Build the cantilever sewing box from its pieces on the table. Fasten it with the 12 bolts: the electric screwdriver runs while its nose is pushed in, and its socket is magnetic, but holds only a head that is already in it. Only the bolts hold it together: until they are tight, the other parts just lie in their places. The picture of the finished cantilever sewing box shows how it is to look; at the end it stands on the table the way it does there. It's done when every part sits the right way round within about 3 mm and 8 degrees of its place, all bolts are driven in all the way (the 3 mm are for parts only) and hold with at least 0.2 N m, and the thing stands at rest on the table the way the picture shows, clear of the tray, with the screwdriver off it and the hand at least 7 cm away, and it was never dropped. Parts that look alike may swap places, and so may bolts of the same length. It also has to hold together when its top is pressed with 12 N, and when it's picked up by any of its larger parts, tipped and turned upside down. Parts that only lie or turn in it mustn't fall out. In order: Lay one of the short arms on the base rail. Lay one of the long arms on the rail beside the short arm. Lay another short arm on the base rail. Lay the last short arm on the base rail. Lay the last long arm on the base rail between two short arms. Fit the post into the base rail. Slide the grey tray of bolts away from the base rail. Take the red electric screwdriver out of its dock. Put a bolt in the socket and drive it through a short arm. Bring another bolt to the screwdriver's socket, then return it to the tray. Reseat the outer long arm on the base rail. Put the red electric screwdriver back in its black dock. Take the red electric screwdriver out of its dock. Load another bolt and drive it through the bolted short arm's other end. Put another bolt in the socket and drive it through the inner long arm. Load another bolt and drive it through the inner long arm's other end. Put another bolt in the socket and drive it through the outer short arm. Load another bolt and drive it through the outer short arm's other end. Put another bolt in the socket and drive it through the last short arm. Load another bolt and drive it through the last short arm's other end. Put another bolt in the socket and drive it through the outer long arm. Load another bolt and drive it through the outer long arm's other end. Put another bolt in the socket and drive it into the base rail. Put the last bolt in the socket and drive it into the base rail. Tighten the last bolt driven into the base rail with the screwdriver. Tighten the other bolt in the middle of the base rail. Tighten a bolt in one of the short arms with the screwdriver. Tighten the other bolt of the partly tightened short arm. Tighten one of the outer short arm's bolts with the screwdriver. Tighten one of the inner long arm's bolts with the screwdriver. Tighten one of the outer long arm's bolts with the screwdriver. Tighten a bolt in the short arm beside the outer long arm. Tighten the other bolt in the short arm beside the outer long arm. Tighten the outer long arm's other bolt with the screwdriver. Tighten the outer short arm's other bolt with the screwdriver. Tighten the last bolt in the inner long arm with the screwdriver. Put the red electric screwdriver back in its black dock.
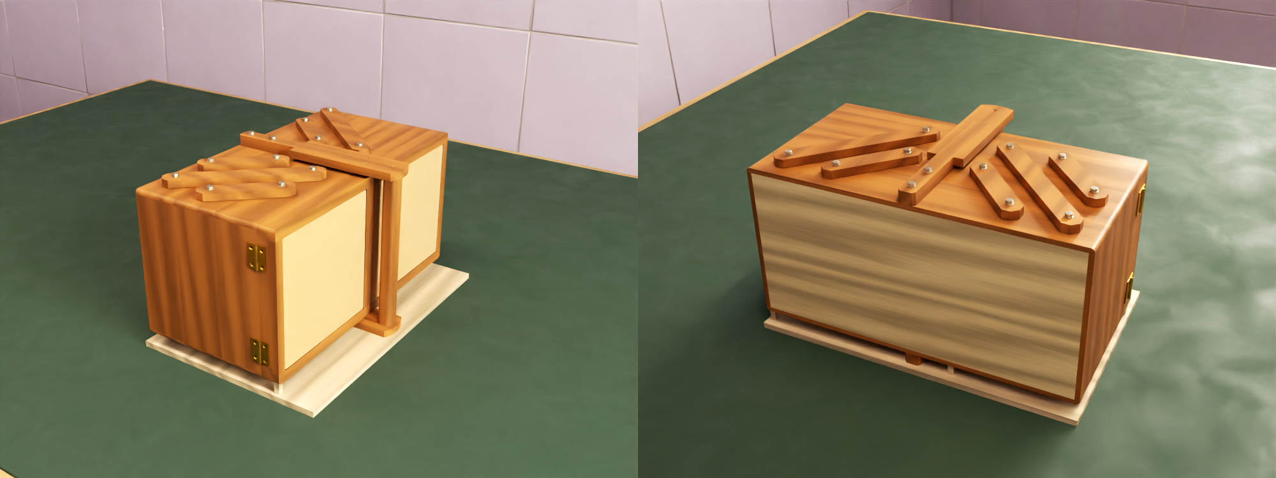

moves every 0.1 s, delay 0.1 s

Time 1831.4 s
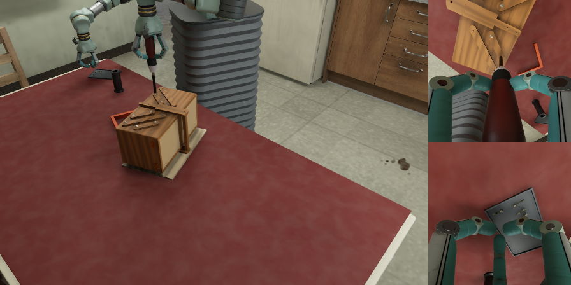C538 R340699666500600501593500538011t500486633i512507633m488506632e386621717 L443629539500600498414498449025t500523632i518491631m483492632e512578523

R499528505t500502499i498499499m502499499
R500517503500501500500t500504498i495497497m505497497
R501509501t500505496i493496495m507496495 L501502500
Rt500505497i494496496
